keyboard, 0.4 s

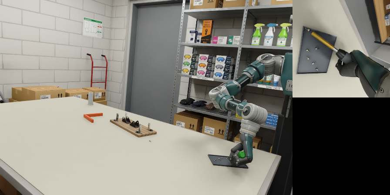R 361 385 840, -74 66 12, 55 69 -47, 0, tips 35 64 102, 20 38 67, 6 37 67, -9 34 61, -23 33 58. Base. Camera 420, 2 18 98, 100 -9 0

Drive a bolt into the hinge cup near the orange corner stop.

> r1 w7 i3 e3 j6
